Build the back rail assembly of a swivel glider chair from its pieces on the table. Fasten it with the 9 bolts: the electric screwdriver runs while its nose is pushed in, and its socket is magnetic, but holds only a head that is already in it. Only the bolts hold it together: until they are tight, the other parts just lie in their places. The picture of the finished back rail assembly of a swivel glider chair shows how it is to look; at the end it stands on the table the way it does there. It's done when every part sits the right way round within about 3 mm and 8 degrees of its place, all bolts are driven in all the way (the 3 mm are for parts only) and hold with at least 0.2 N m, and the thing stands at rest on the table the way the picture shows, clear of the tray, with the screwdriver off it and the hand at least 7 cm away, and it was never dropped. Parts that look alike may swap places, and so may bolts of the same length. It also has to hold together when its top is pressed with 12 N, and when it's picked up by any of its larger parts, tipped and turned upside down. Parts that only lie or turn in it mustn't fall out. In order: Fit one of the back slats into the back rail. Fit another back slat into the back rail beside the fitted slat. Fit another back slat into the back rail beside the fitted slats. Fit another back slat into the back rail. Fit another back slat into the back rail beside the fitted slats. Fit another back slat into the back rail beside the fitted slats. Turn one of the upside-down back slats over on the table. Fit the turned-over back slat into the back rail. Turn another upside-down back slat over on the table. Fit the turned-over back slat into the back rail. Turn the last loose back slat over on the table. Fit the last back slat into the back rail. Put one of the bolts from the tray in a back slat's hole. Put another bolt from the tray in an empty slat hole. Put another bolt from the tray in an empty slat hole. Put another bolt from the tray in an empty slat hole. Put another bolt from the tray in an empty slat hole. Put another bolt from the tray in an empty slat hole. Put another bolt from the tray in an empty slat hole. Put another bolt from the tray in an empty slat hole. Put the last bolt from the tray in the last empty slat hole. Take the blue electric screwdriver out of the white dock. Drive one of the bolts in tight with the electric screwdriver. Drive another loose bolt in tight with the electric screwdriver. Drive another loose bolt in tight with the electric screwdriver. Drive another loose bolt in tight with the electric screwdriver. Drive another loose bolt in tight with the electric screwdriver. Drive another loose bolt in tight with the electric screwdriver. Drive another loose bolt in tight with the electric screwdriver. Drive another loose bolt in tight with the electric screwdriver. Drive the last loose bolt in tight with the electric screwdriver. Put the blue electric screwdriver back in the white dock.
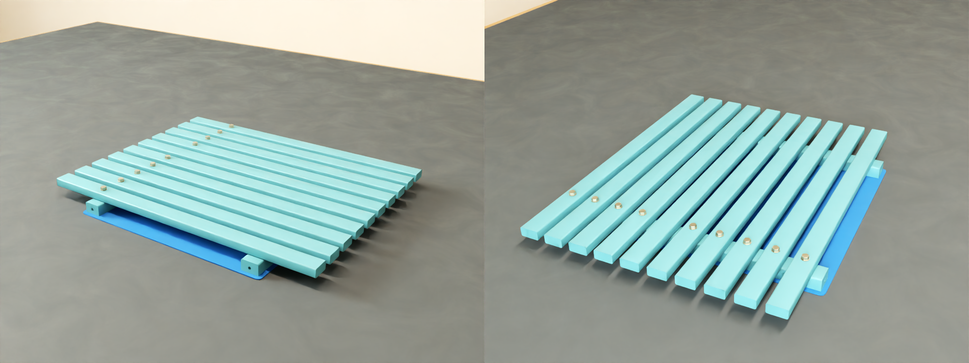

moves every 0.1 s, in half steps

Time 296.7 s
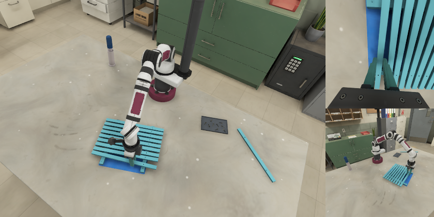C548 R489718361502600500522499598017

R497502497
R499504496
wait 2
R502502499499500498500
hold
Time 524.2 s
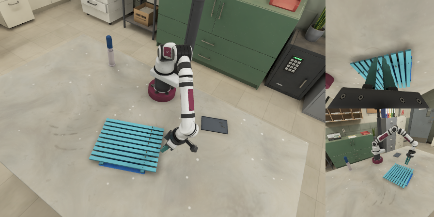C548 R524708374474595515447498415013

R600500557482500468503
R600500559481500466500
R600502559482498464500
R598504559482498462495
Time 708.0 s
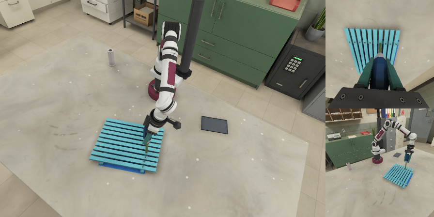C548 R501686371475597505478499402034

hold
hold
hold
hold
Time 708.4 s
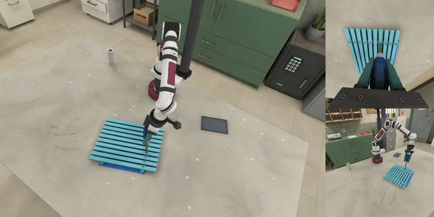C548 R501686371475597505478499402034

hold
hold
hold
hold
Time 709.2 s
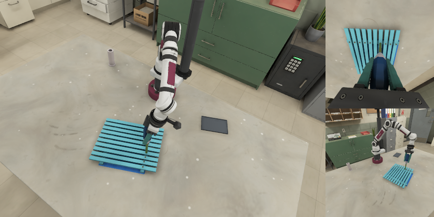C548 R501686371475597505478499402034

hold
hold
hold
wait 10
R500506500
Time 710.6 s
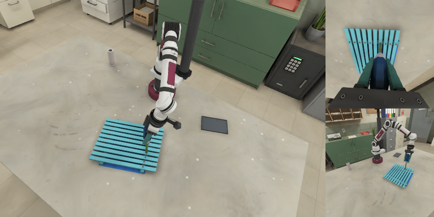C548 R501686371475597505478499402034

R500508500
hold
hold
hold
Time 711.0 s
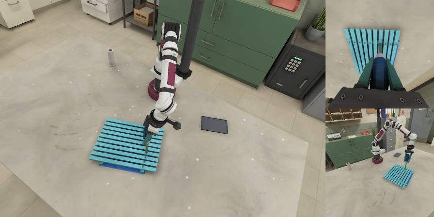C548 R501686371475597505478499402034

hold
R498506501
hold
hold
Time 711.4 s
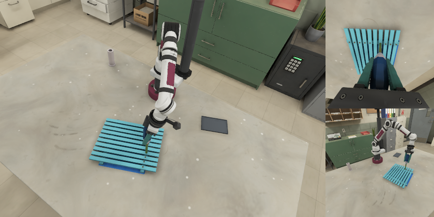C548 R501686371476597505478499402034

R500506500
hold
R501506502
hold
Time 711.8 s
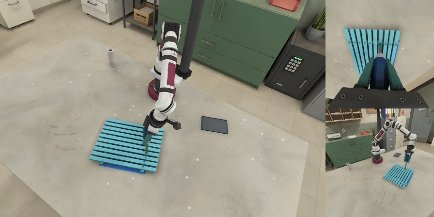C548 R501687371476597504478499402034

hold
R500506500
hold
hold
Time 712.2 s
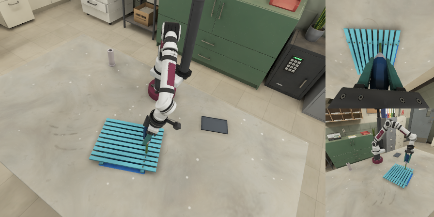C548 R501687371476597505478499402034

hold
hold
R499506503
hold
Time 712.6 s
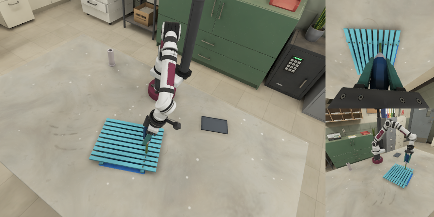C548 R501687371476597504478499402034

R500506500
R500506500
hold
hold
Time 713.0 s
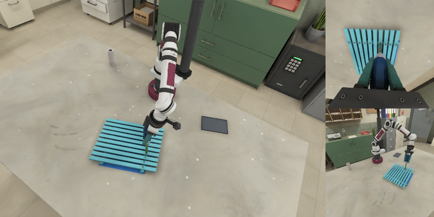C548 R501687371476597505478499402034

R500506500
hold
hold
R501506502
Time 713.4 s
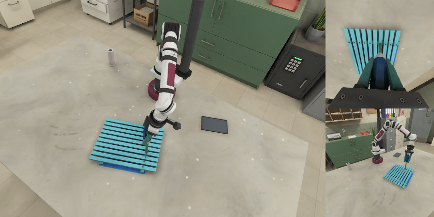C548 R501687371476597505479499402034

hold
hold
hold
hold
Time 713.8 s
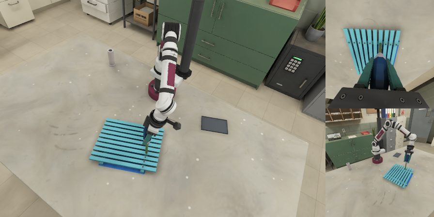C548 R501687371476597504478499402034

hold
hold
hold
hold
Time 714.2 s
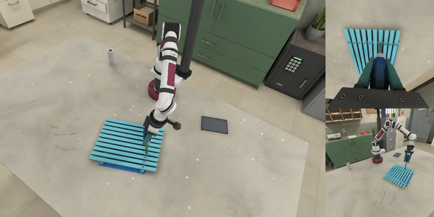C548 R501687371476597504478499402034

hold
hold
hold
hold
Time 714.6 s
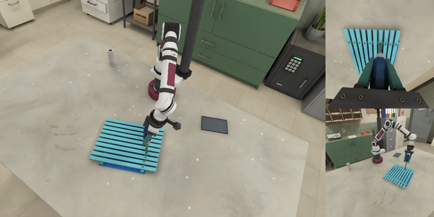C548 R501687371476597504478499402034

hold
hold
hold
hold
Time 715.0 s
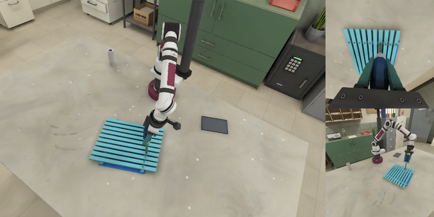C548 R501687371476597504478499402034

hold
hold
hold
hold
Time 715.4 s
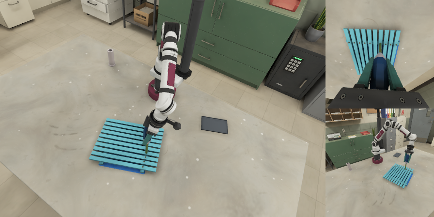C548 R501687371476597504478499402034

hold
hold
hold
hold
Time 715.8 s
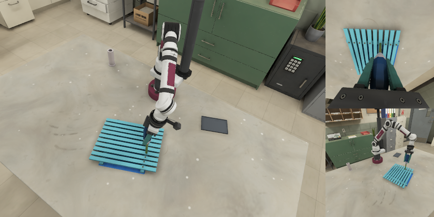C548 R501687371476597504478499402034

hold
hold
hold
hold
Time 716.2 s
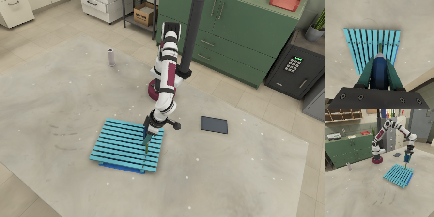C548 R501687371476597504478499402034

hold
hold
hold
hold
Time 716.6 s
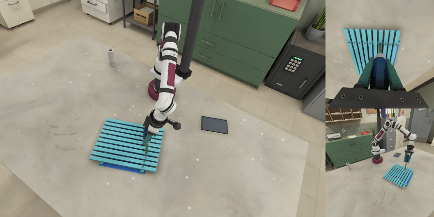C548 R501687371476597504478499402034

hold
R501500502
R499490503
R500482500
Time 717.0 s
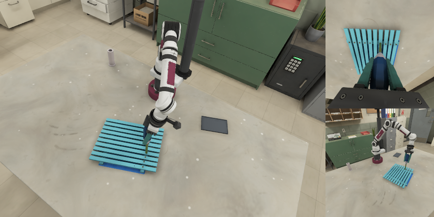C548 R501686371476597504478499402034

R499476498
R499478490
R496490480
R494498475
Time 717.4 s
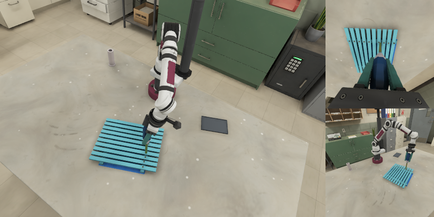C548 R500683368476597505478500402034

R496498474
R498498480
R498500488
R499500496
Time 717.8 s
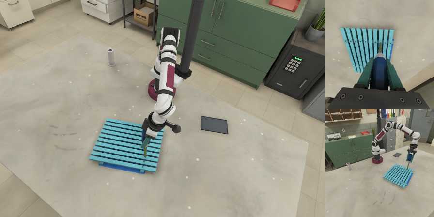C548 R500683365476597505478499402034

R500500500
R501502502
R501504502
R500504500
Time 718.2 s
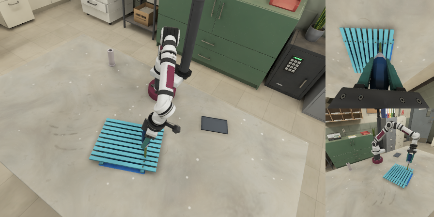C548 R500684365476597505478499402034

R502504499
hold
R500502500
hold
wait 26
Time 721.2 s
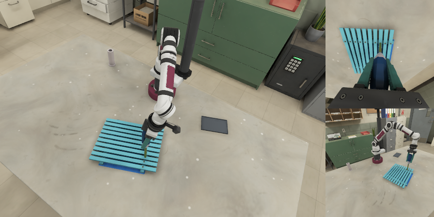C548 R500684365476597505478499402034

R500504500500494500500
R500502500500480500500
R499502498500466500500
R499502498500462500500
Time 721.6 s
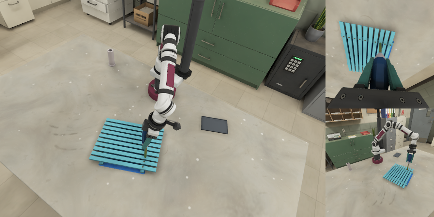C548 R500684365476597500496499400034

R499502498500462500500
R499502498500460500500
R499502498501472502500
R500498500501504502500
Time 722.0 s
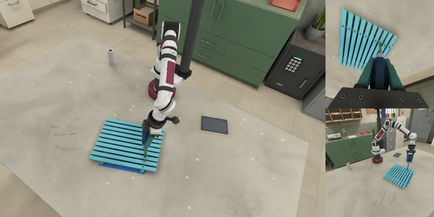C548 R501685364476597495518499402034

R501498502500530500500
R499498503500538500500
R501498502500538500500
R501498502500538500500
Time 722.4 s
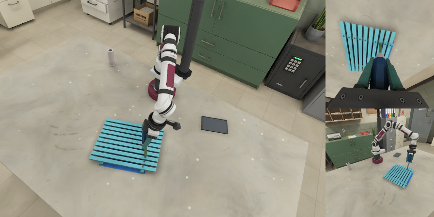C548 R500685365475597502490499401034

R501498502500538500500
R501498502500540500500
R501500502500538500500
R501500502500538500500
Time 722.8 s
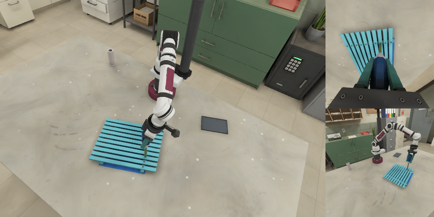C548 R500685365477597509461500408034

R501500502498538501500
R501500502498538501500
R500500500500526500500
R497500499500496500500
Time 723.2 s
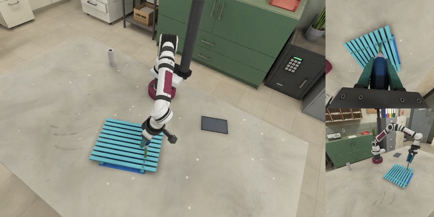C548 R500685366480597514442500418034

R497500499500472500500
R499500498500462500500
R499500498500460500500
R499500498500462500500
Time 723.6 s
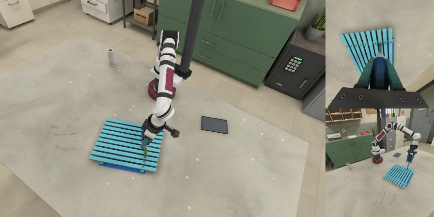C548 R500685365477597507467499406034

R499498498501468502500
R500498500501482502500
R500500500
hold
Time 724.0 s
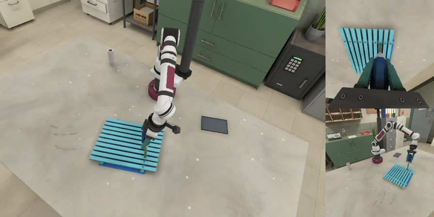C548 R500685365476597505478499402034

hold
hold
hold
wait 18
R499500498500500500500
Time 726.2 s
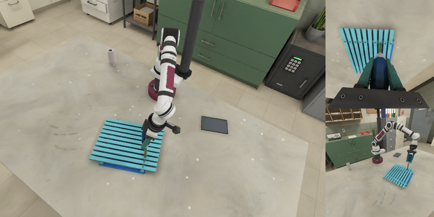C548 R500685365476597505478499402034

hold
R502500499
R503500503
R501500504
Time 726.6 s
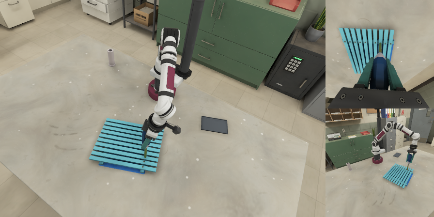C548 R500685365475597504478499402034

hold
R500502500
R500504500
R500506500
